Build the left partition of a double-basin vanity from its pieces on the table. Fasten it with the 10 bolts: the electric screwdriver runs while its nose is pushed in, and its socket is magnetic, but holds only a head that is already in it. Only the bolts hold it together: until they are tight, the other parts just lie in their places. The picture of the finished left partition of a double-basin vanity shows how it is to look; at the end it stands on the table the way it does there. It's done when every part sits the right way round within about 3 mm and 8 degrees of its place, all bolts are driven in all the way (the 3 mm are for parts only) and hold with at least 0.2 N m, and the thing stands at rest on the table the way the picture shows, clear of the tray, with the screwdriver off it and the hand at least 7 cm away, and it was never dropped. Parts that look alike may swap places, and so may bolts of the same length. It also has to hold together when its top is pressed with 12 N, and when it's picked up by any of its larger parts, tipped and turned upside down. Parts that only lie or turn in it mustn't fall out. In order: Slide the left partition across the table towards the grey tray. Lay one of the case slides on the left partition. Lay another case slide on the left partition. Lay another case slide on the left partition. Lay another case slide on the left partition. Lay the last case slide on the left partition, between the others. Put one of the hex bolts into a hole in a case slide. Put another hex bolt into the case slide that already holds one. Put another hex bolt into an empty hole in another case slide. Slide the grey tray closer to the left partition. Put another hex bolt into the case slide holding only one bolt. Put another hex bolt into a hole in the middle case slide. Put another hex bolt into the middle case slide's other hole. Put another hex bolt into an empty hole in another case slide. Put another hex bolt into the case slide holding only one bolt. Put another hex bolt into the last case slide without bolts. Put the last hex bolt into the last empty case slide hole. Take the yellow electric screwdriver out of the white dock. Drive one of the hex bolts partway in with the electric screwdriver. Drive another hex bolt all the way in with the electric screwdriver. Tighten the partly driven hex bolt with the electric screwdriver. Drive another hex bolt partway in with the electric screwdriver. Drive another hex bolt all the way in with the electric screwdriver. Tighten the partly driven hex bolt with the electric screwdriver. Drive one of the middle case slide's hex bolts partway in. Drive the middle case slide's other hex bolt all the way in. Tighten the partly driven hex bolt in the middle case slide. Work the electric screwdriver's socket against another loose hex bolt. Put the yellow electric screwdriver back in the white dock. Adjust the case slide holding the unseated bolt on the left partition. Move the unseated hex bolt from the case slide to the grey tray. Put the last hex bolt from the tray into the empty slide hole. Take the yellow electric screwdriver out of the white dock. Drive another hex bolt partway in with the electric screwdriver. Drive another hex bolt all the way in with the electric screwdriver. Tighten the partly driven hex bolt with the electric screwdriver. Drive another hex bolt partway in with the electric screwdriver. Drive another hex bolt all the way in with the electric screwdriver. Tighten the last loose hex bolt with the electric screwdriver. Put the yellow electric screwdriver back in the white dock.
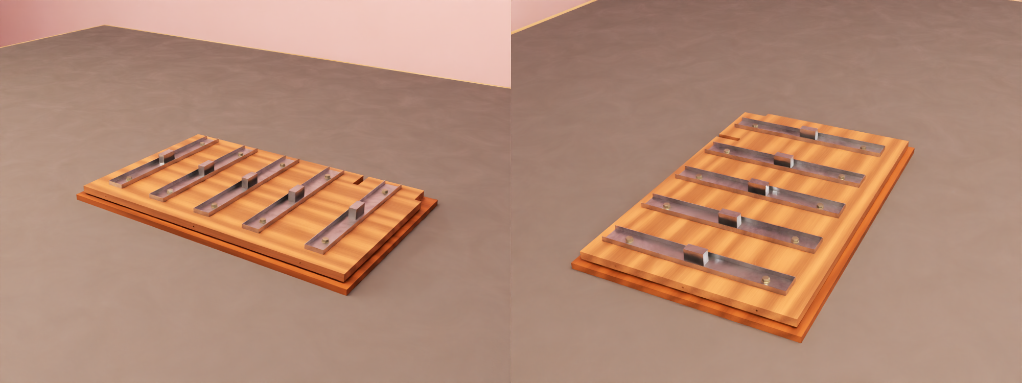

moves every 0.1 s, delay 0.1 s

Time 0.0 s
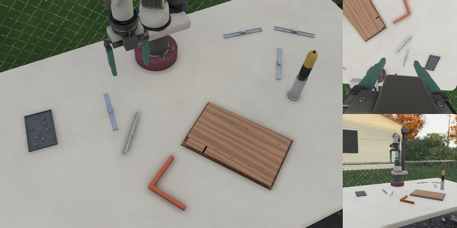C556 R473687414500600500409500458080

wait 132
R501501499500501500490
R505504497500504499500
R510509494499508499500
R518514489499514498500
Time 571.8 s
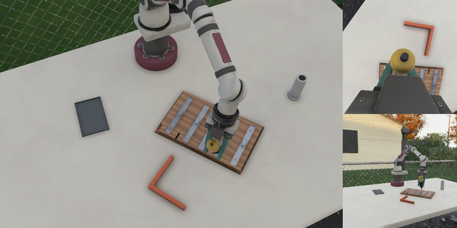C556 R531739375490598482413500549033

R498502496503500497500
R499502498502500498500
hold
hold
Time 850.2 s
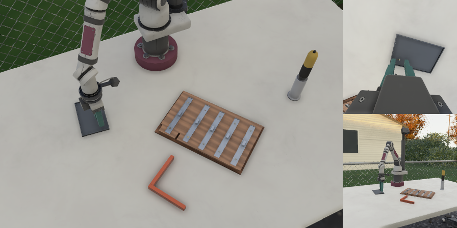C556 R439762419499600501452499588024

R500492500500504497500
R500494499500509493497
R501496500500515489500
R500498500500521486500
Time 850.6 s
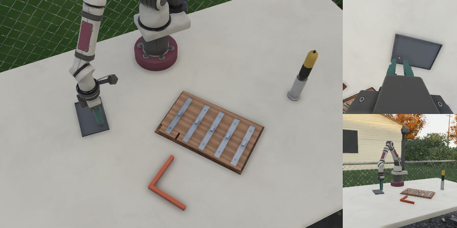C556 R439759420507600500461502592020

R500501499500525484500
R500502499499527482500
R500501499498528482500
R500501498497528484503
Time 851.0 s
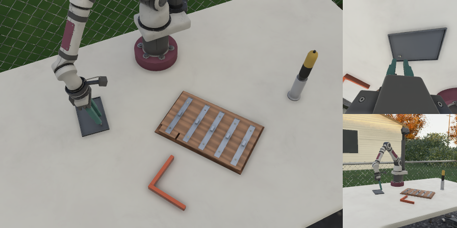C556 R439759420527596495494507600020

R500502499497528484500
R500502500496529485500
R501502499495530486497
R501502499495530488500
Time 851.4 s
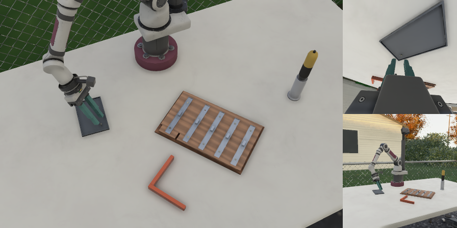C556 R439760419544585472543508590023

R500502500495530489500
R501502500494529490500
R501502499495527491500
R500503499496522493500
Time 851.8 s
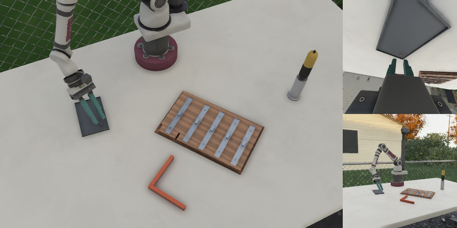C556 R440761419540576449575504566020

R499505499497516496500
R499506500498509498503
R500506501500504499500
R500504500
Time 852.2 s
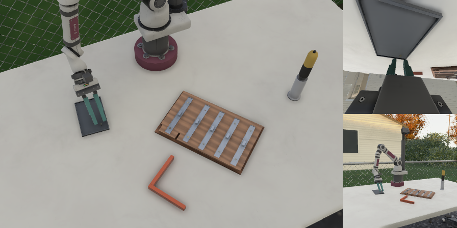C556 R440763419531571437589501545020

R500502500500500500500
R500501500500500500503
R500500500500500500497
hold
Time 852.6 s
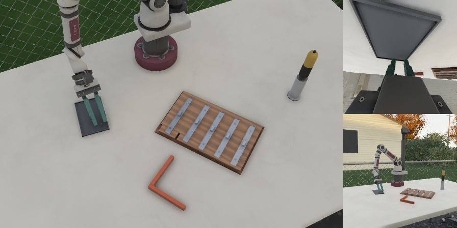C556 R440764419531571437590500544023

R500500500
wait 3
R500500500500500500503
hold
hold
R500500500500500500497
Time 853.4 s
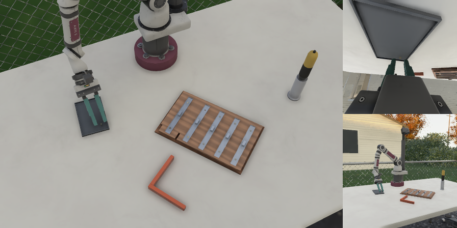C556 R440764419531571437590500544023

hold
hold
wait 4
R500500500500500500503
hold
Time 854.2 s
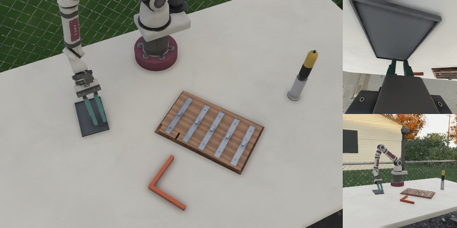C556 R440764419531571437590500544020

hold
R500500500500500500497
hold
R500500500500500500497
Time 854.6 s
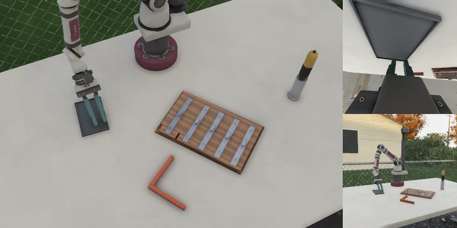C556 R440764419531571437590500544020

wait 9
R500500500500500500497
R500501500500498500500
R501502499500495500500
R501503499500493500497
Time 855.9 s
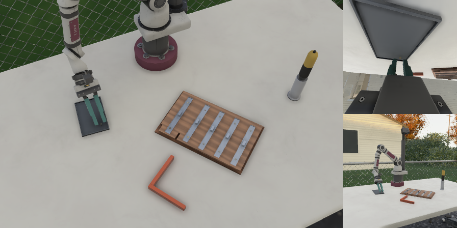C556 R440765419532571437589500546015

R500503500500494500500
R500502500500496500500
R500502500500498500500
hold
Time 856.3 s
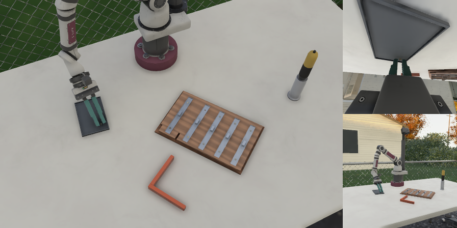C556 R440766419537571440585500552012

hold
R500500500500500500503
hold
hold
hold
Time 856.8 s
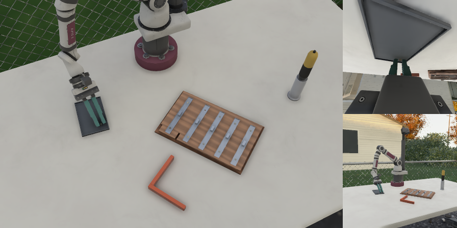C556 R440766419537571440585500553012

R500500500500500500497
hold
hold
hold
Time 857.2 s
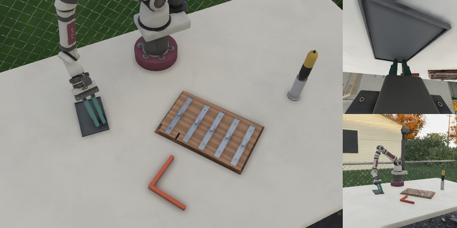C556 R440766419537571440585500553012

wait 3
R500501500500500500503
R500502500
hold
R500501500500500500496
hold
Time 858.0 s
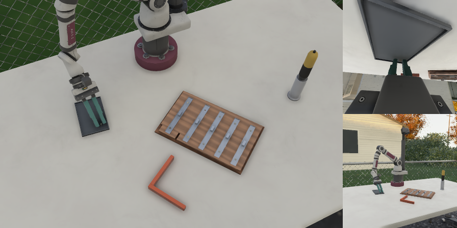C556 R440766419537571440585500553014

hold
hold
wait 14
R500499500
R500497500
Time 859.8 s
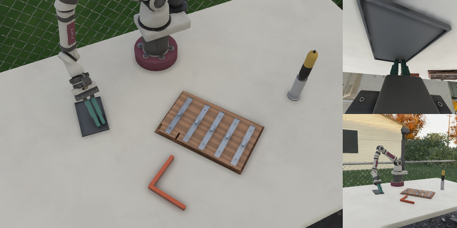C556 R440766419537571440585500553007

R500495500
R501493500500499500500
R506491499501495500500
R513490498503490501500
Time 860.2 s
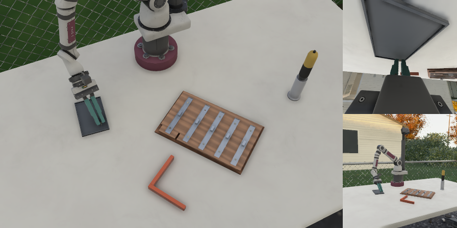C556 R441763419539571442583500556007

R525489497505483503500
R536489497506475504500
R544489498507470505500
R548490499508468506500
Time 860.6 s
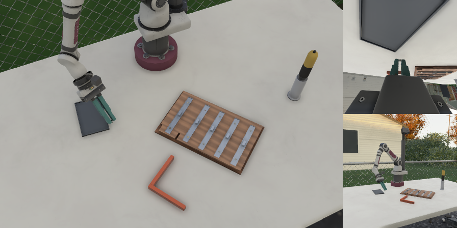C556 R455759418550578464560499580007

R551491500507466508500
R551492501506466510500
R551494505504466511500
R551495508503467511500
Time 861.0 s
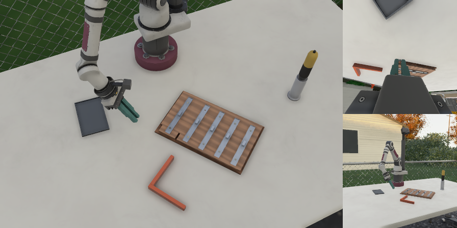C556 R474756418548587493521496598007

R552497508501467511500
R552498508499467511500
R550500509497468511500
R548502509495468511500
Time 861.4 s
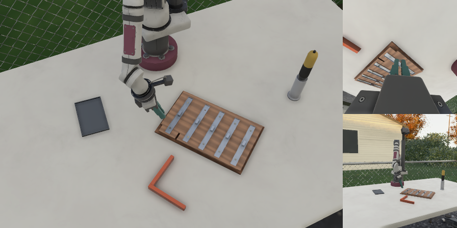C556 R498754422526596513468495595007

R547503511493468510500
R545504514492468509500
R542506516491469507500
R540508517490471505500
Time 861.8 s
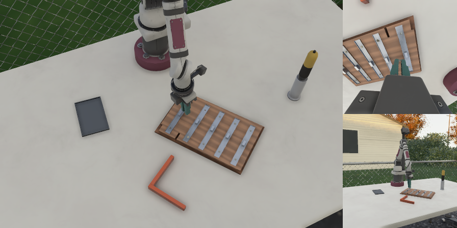C556 R515756426507599510433497574007

R534508515492476504500
R526507511494483502500
R515506506497490500500
R506506503
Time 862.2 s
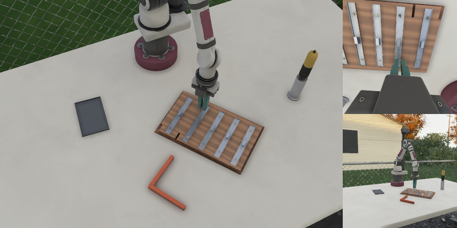C556 R528759432499600500413499550007

R502505501500499499500
R501503500
hold
hold
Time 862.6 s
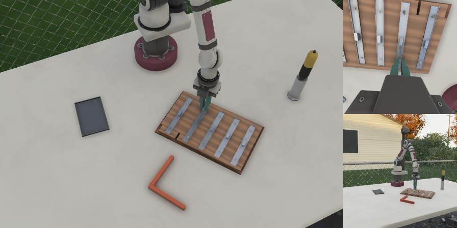C556 R529761432500600500412500548007

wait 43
R501501500
R503502501
R503503502
R502503502
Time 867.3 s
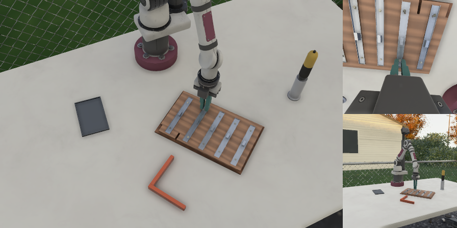C556 R530761432500600500412500548007

R501503502
R501502501
R501501501
R500501501
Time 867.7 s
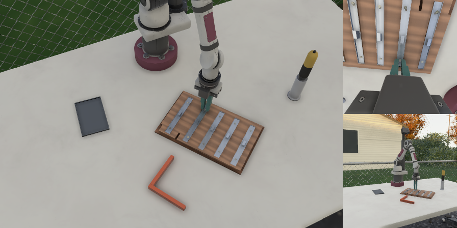C556 R531762433500600500412500548007

hold
hold
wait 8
R500501500
hold
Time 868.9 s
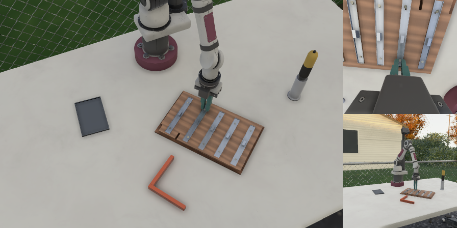C556 R530762433500600500412500548007

R500501500
R500501500
R500501500
R500501500
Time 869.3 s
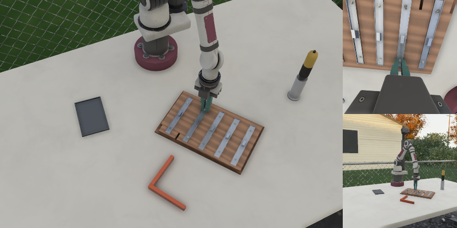C556 R530763433500600500412500548007

hold
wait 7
R500500500500500500504
hold
hold
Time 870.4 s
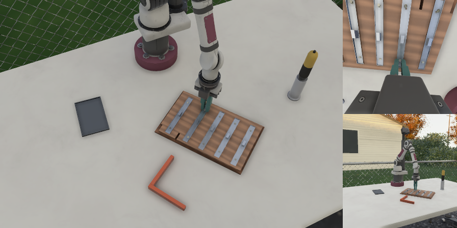C556 R530763433500600500412500548011

hold
hold
hold
hold
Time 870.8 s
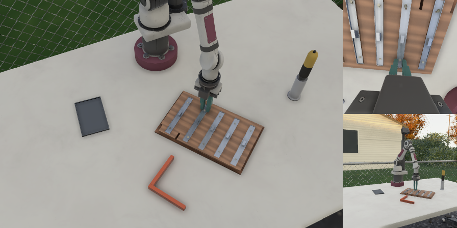C556 R530763433500600500412500548011

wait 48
R500498500
R501495500
R501492500500500500540
R503490502500499501540
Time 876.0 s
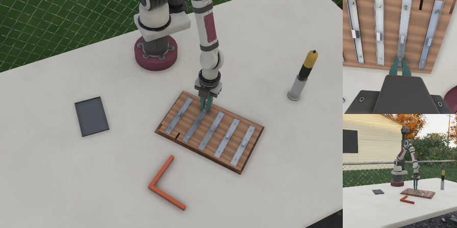C556 R531762433500600500412500548011

R506489505499496501540
R513486511497492502539
R520482516495488503500
R527480519494484504500
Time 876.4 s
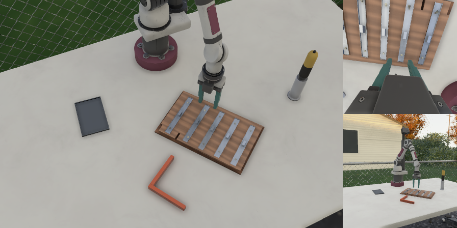C556 R534757436498600497410500543052

R532480522493481504500
R536480523491480504500
R538480522490480503500
R541481520489480502500
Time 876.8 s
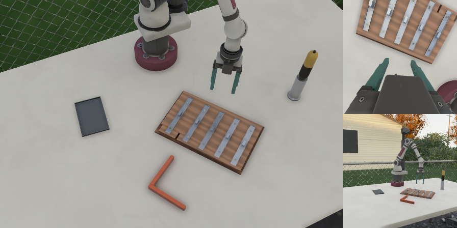C556 R547748445494599484402497518062

R544482518489481500500
R547485517489482499500
R550487515489483498500
R552487513489484497500
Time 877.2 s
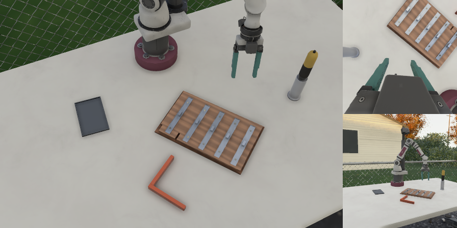C556 R566740453500594466401496490062

R551487511490485496500
R551488510490486495500
R553489511490486495500
R550490511491487495500
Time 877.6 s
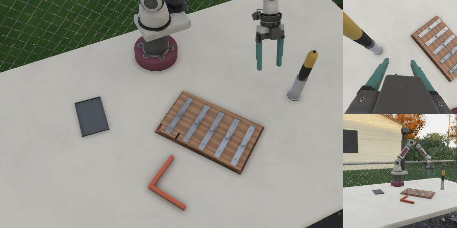C556 R590734459514586451406497467062

R544492510493489494500
R533494508495491495500
R522496505496494496500
R512499503498497497500
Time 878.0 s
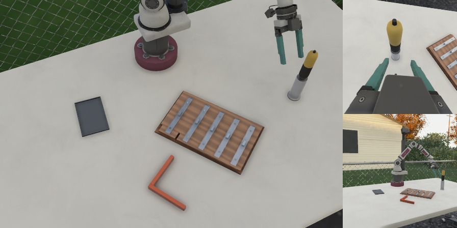C556 R606731463526580446411498455062

R505500501
hold
hold
hold
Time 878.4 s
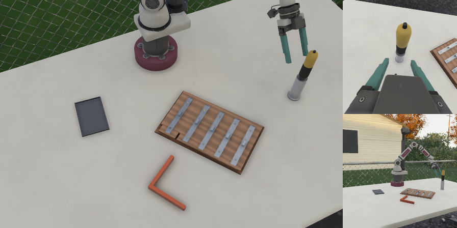C556 R609730463529579446412500453062

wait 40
R501501498500499500503
R502504495
R504508492500500500496
R505510489
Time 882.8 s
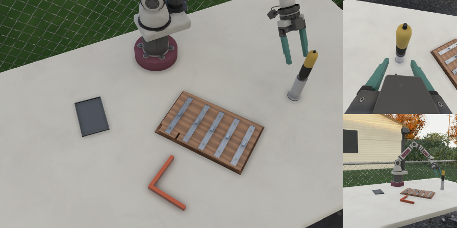C556 R609732462530579446412500452065

R506510487499500500490
R507511486
R508509485500499500497
R508505485
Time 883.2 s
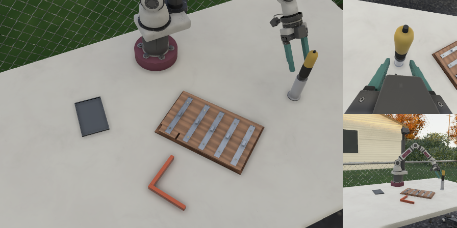C556 R612736457529579445412499452055

R507500486500500499497
R507499488
R505499490
R504500492
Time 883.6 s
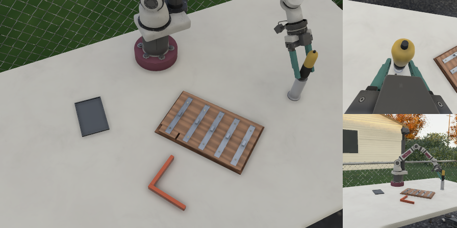C556 R615737450530579446412500452049

R503500495
R502500497
hold
hold
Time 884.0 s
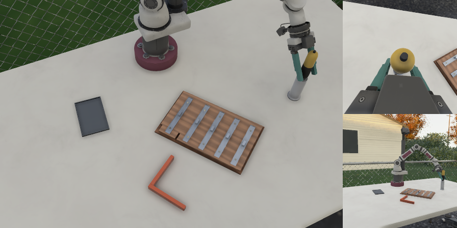C556 R616737448530579446412500452049

R500500500500500500460
R500500500500500500460
R500500500500500500460
R500500500500500500467
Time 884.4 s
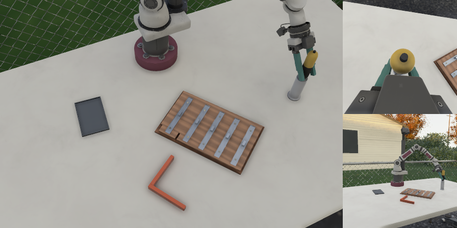C556 R616737448530579446412500452033

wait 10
R500498500
R500495500
R501486500
R501477500
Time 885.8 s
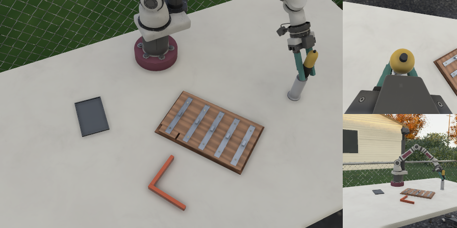C556 R616736448530579446412500452033

R500469501
R500463502
R499461502
R498461501
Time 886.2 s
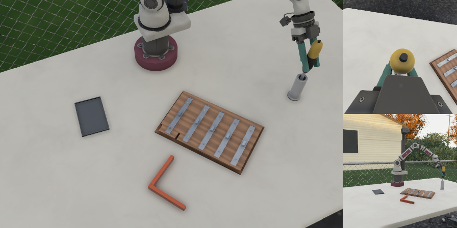C556 R616724449530579446412500452033

R495464498
R492469494
R483481489
R475492486
